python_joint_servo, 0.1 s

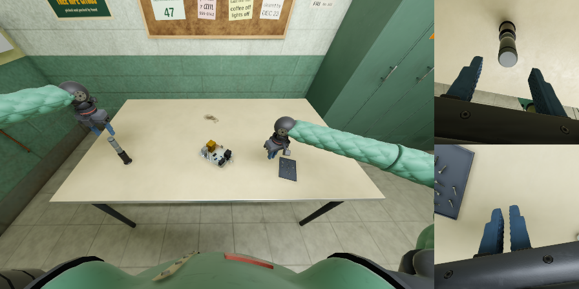R joints 54 62 -71 122 69 -87 40, 612 -295 118, 0 1 -100, -31 95 1, 10. L joints 96 78 -104 109 88 -81 31, 670 546 245, 0 0 -100, 0 -100 0, 60. Torso joints 736. Base. Head -1 47. Camera 140 1 734, 67 -1 -74, -1 -100 0
right.servo_j([0.945, 1.075, -1.243, 2.128, 1.201, -1.519, 0.702])
right.gripper.move(0.010)
left.servo_j([1.674, 1.364, -1.817, 1.899, 1.538, -1.420, 0.538])
left.gripper.move(0.060)
torso.move(0.736)
base.move(0.000, 0.000, 0.000)
head.move(-0.011, 0.825)

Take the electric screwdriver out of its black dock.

right.servo_j([0.961, 1.170, -1.251, 2.133, 1.242, -1.479, 0.452])
left.servo_j([1.673, 1.364, -1.818, 1.898, 1.538, -1.419, 0.537])
